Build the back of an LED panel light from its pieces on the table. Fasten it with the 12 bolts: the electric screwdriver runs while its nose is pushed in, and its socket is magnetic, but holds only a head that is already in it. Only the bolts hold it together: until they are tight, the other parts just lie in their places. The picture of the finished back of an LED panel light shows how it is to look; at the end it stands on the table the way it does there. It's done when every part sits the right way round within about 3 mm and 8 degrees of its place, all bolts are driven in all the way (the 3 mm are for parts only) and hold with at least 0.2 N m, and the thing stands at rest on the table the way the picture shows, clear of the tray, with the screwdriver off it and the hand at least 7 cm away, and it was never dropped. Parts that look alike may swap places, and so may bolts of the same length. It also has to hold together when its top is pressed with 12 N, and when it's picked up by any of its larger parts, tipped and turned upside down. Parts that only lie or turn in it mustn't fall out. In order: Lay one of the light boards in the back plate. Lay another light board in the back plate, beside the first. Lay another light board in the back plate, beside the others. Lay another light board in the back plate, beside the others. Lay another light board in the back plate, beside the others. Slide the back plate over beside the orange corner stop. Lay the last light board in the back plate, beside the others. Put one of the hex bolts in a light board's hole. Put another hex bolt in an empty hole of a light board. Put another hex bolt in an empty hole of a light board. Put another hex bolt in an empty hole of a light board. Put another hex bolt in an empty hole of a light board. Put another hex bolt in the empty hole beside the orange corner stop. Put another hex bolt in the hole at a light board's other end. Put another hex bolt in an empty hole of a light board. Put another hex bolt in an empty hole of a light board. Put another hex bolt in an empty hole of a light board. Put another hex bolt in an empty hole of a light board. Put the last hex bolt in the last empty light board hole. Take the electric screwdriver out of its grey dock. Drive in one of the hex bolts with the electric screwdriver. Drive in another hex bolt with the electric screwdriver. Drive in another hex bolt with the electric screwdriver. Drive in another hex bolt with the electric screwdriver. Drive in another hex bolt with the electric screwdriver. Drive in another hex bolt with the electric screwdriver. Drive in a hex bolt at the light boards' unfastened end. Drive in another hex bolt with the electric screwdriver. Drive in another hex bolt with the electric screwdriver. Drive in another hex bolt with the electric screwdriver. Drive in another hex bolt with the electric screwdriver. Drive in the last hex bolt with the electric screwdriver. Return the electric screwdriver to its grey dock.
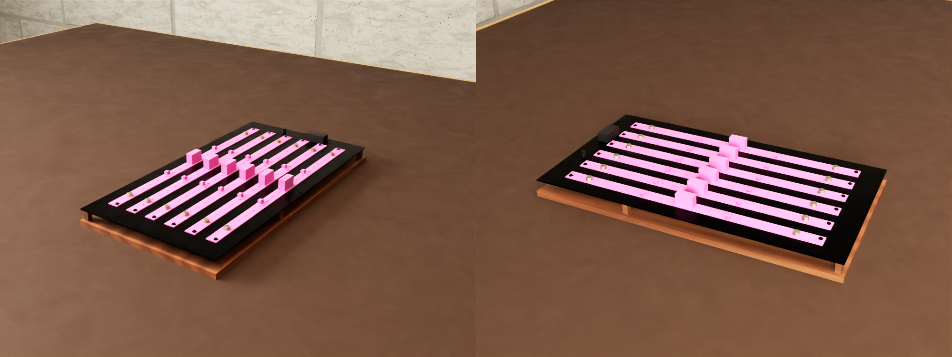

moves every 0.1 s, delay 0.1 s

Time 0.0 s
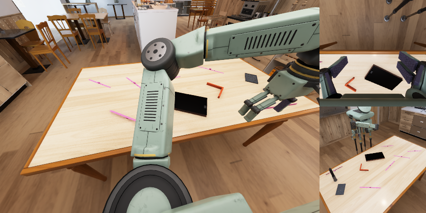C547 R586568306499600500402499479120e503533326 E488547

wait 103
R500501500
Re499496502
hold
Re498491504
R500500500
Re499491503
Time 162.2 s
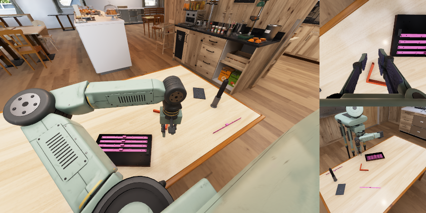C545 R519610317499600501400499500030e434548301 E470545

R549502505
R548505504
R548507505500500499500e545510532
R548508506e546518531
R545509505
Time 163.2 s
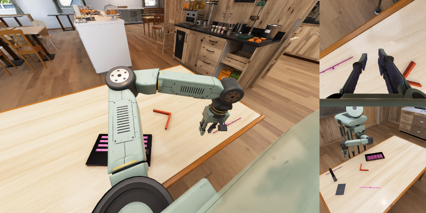C545 R563615321498600500400498500030e473550325 E470545

hold
hold
hold
B499500500
B490498500
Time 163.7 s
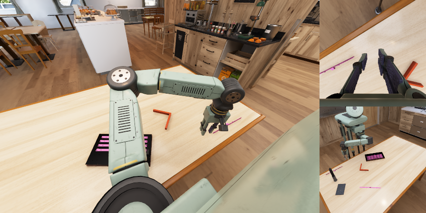C545 R563615322499600500400499500030e473551325 E470545

B477495500
B466492501
B467493501
B478495500
hold
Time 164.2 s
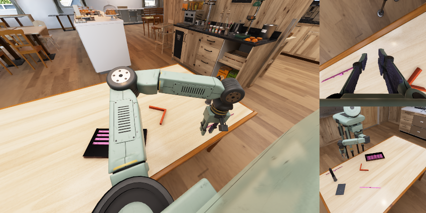C545 R560616322499600501400499500030e470552327 E470545

hold
hold
hold
hold
hold
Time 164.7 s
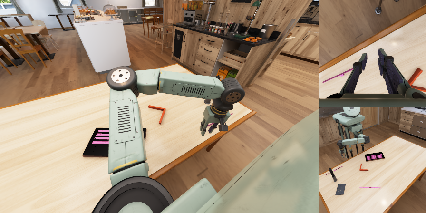C545 R559617324499600500400499500030e469552328 E470545

hold
hold
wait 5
R503499503500499500500
R507497508500497500500
R515495516500495500500
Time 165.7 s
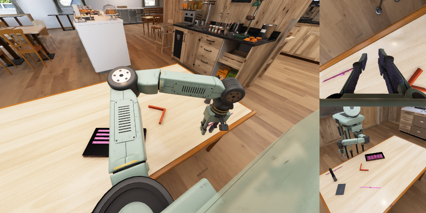C545 R560616326499600500400499498030e470552328 E470545

R523494523500493500500
R528495528500491500500
R530496530500490500500
R530500531501490500500
R530504533501490499500
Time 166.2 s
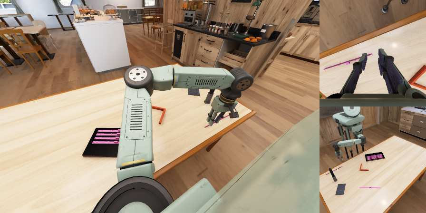C545 R575614340498600499402498482030e486552331 E470545

R529510533501490499500
R528516531501490499500
R528521530501490500500
R528522529501490500500
R526521526501492499500
